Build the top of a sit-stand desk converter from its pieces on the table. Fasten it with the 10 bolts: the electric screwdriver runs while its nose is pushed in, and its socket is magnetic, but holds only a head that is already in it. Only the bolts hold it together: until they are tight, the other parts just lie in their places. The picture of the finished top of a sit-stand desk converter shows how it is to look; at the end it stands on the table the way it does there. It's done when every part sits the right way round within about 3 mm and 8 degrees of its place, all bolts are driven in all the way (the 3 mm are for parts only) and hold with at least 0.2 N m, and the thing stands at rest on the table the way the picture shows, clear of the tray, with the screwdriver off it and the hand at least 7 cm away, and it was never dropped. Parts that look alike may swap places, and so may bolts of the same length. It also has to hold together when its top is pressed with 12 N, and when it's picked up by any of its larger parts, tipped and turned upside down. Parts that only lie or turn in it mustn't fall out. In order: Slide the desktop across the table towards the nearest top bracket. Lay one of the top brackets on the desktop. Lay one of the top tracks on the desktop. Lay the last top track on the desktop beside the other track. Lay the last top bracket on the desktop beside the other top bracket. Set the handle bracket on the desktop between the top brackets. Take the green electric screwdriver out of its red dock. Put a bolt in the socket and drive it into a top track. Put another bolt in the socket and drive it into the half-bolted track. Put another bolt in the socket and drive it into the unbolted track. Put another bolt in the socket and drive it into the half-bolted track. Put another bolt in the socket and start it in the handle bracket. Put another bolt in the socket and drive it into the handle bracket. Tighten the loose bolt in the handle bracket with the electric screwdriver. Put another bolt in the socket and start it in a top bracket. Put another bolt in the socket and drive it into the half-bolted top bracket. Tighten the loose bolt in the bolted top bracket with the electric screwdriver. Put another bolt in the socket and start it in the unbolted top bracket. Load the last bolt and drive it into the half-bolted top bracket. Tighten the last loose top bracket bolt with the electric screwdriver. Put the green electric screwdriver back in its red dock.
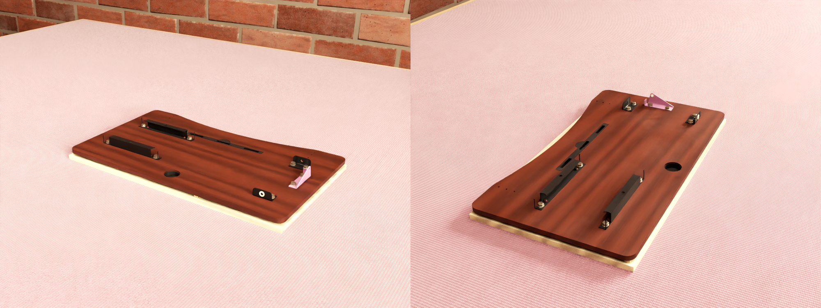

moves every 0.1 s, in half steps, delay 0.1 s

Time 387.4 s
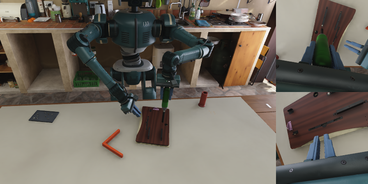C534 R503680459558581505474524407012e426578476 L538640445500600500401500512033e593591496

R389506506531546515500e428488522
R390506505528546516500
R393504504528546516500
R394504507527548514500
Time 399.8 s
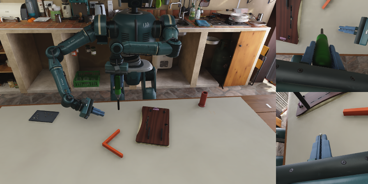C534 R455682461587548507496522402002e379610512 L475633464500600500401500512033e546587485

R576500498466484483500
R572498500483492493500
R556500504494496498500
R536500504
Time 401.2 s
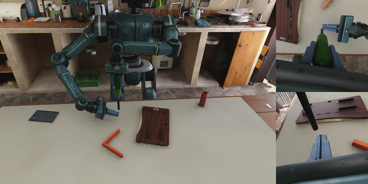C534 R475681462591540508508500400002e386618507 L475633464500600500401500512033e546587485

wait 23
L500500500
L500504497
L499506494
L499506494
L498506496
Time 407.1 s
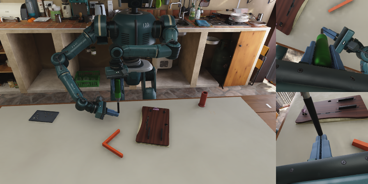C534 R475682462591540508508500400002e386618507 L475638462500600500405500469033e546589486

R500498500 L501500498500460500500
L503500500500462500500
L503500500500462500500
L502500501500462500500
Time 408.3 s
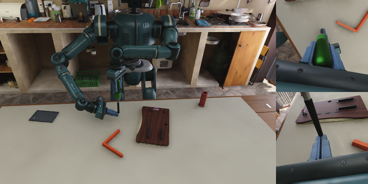C534 R475681462591540508508500400002e386618507 L475638462500600500454500411033e546591486

L500500500500594500500
L500500500500594500500
L500498500500594500500
L500500500500596500500
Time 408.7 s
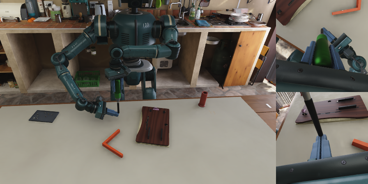C534 R474682462591540508508500400001e386618507 L475638462500600500410500456033e546589486

L500500500500596500500
L500500500500572500500
L500500500500522500500
L500500500500488500500
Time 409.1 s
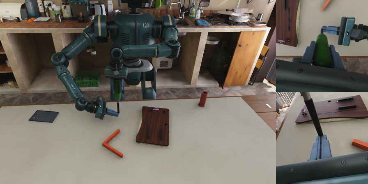C534 R475682461591540508508500400001e386618507 L475638462500600500402500518033e546588486

L500500500500486500500
hold
hold
hold
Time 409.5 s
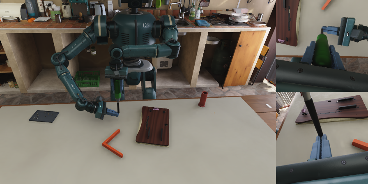C534 R475682462591540508508500400002e386618507 L475638462500600500401500512033e546588486

Le503482500
hold
hold
hold
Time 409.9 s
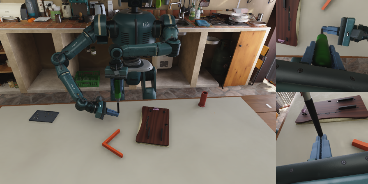C534 R475682462591540508508500400002e387618507 L475638462500600500401500512033e546586485

hold
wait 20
R500498500498500499514
R500498500498500499510
hold
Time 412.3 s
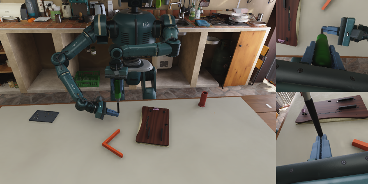C534 R475681461591540507508500400010e387618508 L475638462500600500401500512033e546586486

hold
L502496501
L506484499
L511472495
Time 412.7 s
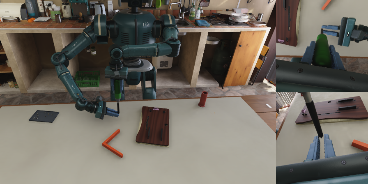C534 R475681461592540507508500400012e387618508 L475638462500600500401500512033e546586485

L536476481
L567492462
R498504499500500503500 L588502450
R501506496501500506500 L591504450
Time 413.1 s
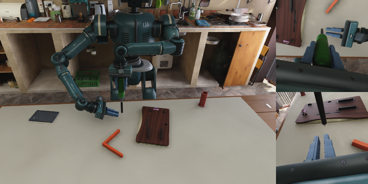C534 R474681462592540507508500400012e387618508 L482635458500600500401500512033e552584485

R529504491500500510500 L588502450
R567504489498500516500 L586502449
R590504488496500522500 L589504446
R593504491497500525500 L593508446
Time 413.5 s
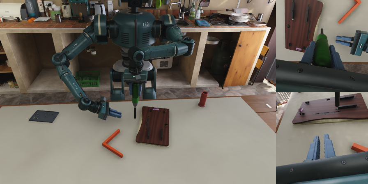C534 R481682460588546507508500400012e390617503 L501636447500600500401500513033e565585486

R594500489498500523500e564466428 L591508445
R597500486498500523500 L589506446
R595498485497502525500 L586504446
R593494488497502525500 L582506451
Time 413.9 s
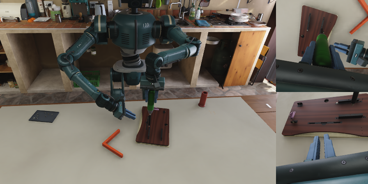C534 R504683457578563507509500400012e409608485 L523638433500600501401500513033e575586488

R590494488498500523500 L563518464
R587498486498500520500 L538528478
R561516487498500516500 L515526489
R530536492499500509500 L504516495
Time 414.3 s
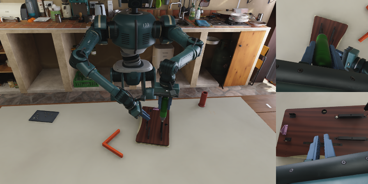C534 R521682454568573505508500400012e427601477 L534642427500600500401500513033e576587489

R510540497
R503528500 L497500500
R502516501
R502510501
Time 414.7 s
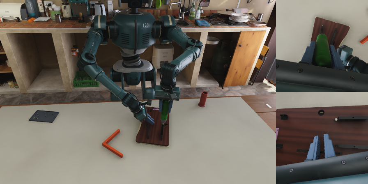C534 R526690453565576505508500400012e434606478 L535645426500600500401500513033e576589488

R502506501
hold
hold
hold
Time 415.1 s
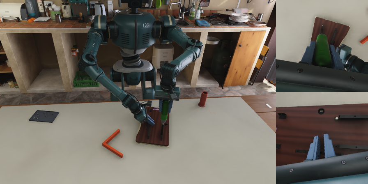C534 R526691453565576505508499400012e435606478 L535645426500600500401500512033e576589489

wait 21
L501498498
L502500494
L500504490
L497504490
L497504493
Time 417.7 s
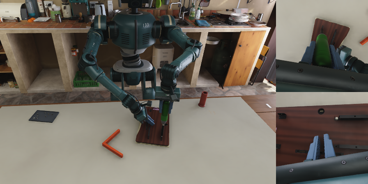C534 R526691453565576505508499400012e435606478 L535645424500600500401500513033e574589488

L500504493497500500500
L501508496
L500508497
L498508499
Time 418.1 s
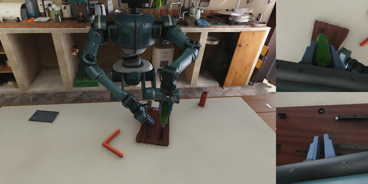C534 R526691453565576505508499400012e435606478 L535647423500600499401500513033e574590488

L497508500
L499508502
L499506502
L499504502
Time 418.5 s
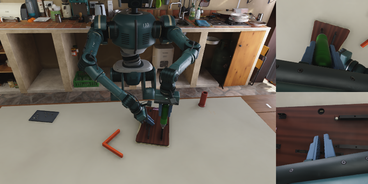C534 R526691453565576505508499400012e435606478 L535649423500600499401500513033e573591488

L499504502
L500504500
L500498500
hold
hold
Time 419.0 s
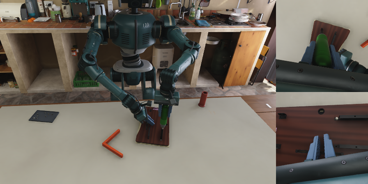C534 R526691453565576505508499400012e435606478 L534650423500600499401500512033e573591488

hold
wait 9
L503498500
L504500501
L504502501
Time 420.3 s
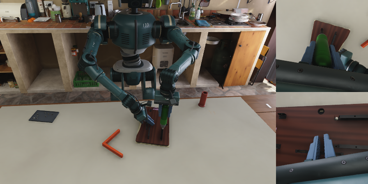C534 R526691453565576505508499400012e435606478 L535650423500600499401500513033e573591488

L500502503
L498502503
L494502501
L497502498
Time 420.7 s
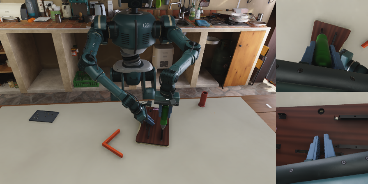C534 R526691453565576505508499400012e435606478 L535651424500600499401501512033e574592488

L498502496
L501502496
L501502498
L503502500
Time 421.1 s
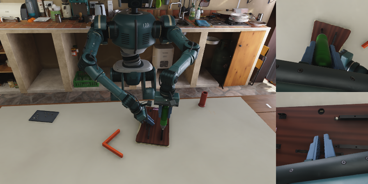C534 R526691453565576505508499400012e435606478 L535651423501600500401501513033e572592488

L503502502
hold
L500502503
L499502502
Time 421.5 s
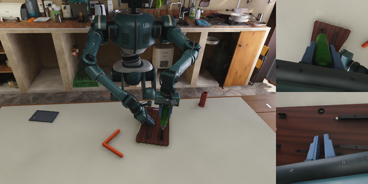C534 R526691453565576505508499400012e435606478 L535651424500600499401500513033e574592488

L497500500
L498502499
hold
L501500498
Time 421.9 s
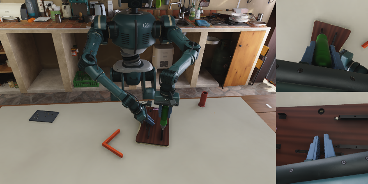C534 R526691453565576505508499400012e435606478 L535651423500600499401501512033e573592488

hold
hold
hold
hold
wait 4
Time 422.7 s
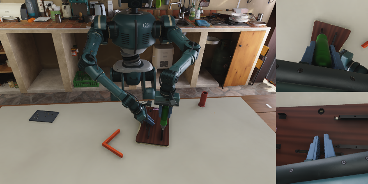C534 R526691453565576505508499400012e435606478 L535651423500600499401500513033e573592488

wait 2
L500502500
L500506500
L500510500
L500510500
L500510500
L500510500
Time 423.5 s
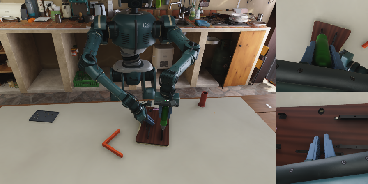C534 R526691453565576505508499400012e435606478 L535652423500600499401500513033e573592488

L500512500
L500512500
L500512500
L500512500
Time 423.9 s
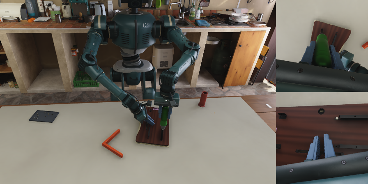C534 R526691454565576505508499400012e435606478 L535652423500600499401500512033e573592488

L500512500
L500512500
L500514500
hold
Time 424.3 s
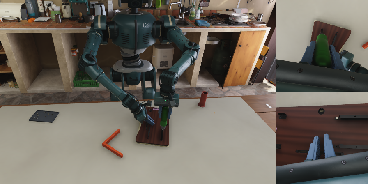C534 R526691454565576505508499400012e435606478 L535652423500600499401500512033e573592488

hold
L500514500
hold
hold
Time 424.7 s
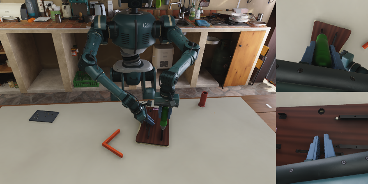C534 R526691454565576505508499400012e435606478 L535652423500600499401501512033e573592488

L500514500
hold
L500514500
hold
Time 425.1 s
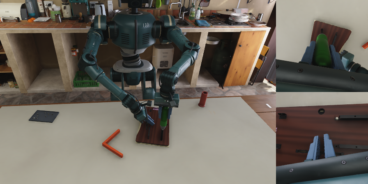C534 R526691454565576505508499400012e435606478 L535653423500600499401501512033e573593488

L500514500
hold
L500514500
hold
